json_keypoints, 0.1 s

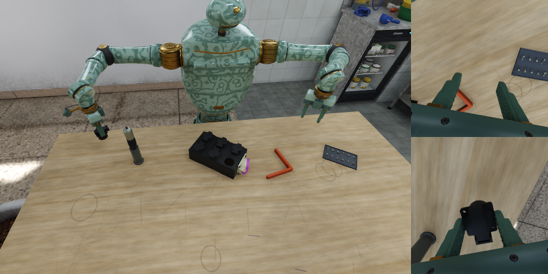R 347 -594 113, 0 0 -100, -86 -51 0, 49. L 439 369 180, 0 0 -100, 61 80 1, 58. Base. Camera 1099 -193 797, -69 9 -72, 12 99 1
{"right": {"points": [347.0, -593.4, 233.5, 376.4, -576.0, 113.3, 317.1, -611.5, 113.6]}, "left": {"points": [438.5, 369.0, 299.8, 462.7, 400.5, 180.1, 415.3, 338.4, 179.6]}, "base": [0.0, 0.0, 0.000]}

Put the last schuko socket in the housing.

{"right": {"points": [346.9, -593.2, 239.5, 372.0, -578.4, 119.4, 321.3, -608.7, 119.6]}, "base": [0.0, 0.1, 0.000]}
